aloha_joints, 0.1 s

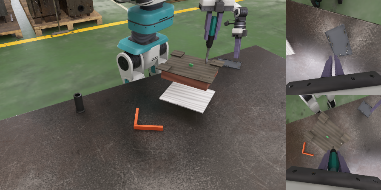R joints 104 27 -85 68 -82 105 -94, 549 -182 361, -2 0 -100, 69 73 -1, 27. L joints 41 57 -53 97 -109 66 -141, 504 278 76, 24 -27 -93, -10 95 -30, 10. Torso joints 409. Base. Camera 1045 -1125 802, -56 58 -59, 72 69 0
[0.712, 0.991, -0.918, 1.697, -1.911, 1.159, -2.457, 0.08, 1.807, 0.470, -1.486, 1.187, -1.427, 1.837, -1.635, 0.21, 0.409, 0.000, 0.000, 0.000]

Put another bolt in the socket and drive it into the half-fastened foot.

[0.733, 0.992, -0.989, 1.693, -2.080, 1.162, -2.574, 0.15, 1.797, 0.477, -1.483, 1.091, -1.470, 1.849, -2.154, 0.00, 0.409, 0.000, 0.000, 0.000]
